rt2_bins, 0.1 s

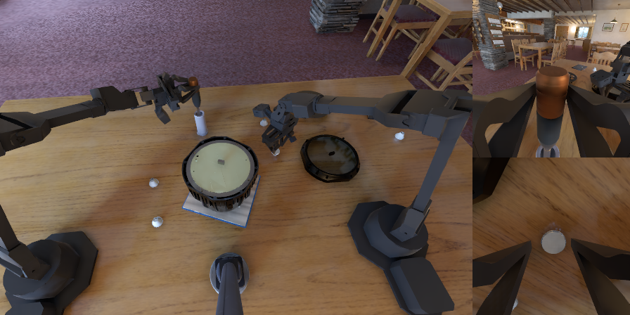R 391 -206 42, 0 0 -100, -64 77 0, 46. L 536 65 220, 38 -92 -11, -92 -38 -1, 31. Head -6 54. Camera -87 -8 659, 59 -6 -81, -10 -99 0

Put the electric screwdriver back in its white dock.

0 128 128 128 128 128 128 77 128 128 123 128 129 128 156 128 128
